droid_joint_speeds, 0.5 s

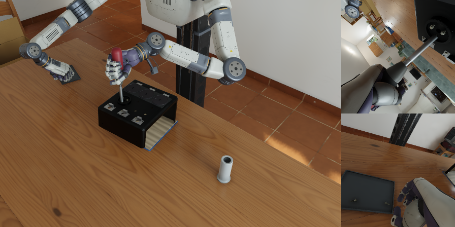R joints 61 22 -62 39 80 -107 -126, 561 -261 787, -4 -18 -98, -81 58 -7, 4, tips 17 33 107, 18 60 108, 7 43 74, -10 40 66, -21 39 60. L joints 25 40 -35 124 -7 -55 -44, 610 220 1037, 86 50 -6, -48 85 19, 0, tips 36 -61 104, 19 -34 73, 6 -35 73, -9 -28 70, -20 -27 69. Torso joints 704. Base. Camera 1078 919 1611, -55 -50 -66, -67 74 0

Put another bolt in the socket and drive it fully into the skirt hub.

[0.00, 0.00, 0.00, 0.00, 0.00, 0.00, 0.00, 0.96, 0.000, 0.000, 0.000, 0.000, 0.000, 0.000, 0.000, 0.000, 0.000, 0.000, 0.000, 0.000, 0.000, 0.000, 0.000, -0.01, 0.00, 0.00, -0.01, -0.01, 0.01, 0.01, 1.00, 0.000, 0.000, 0.000, 0.000, 0.000, 0.000, 0.000, 0.000, 0.000, 0.000, 0.000, 0.000, -0.002, 0.000, 0.002, 0.000, 0.000, 0.000, 0.000]
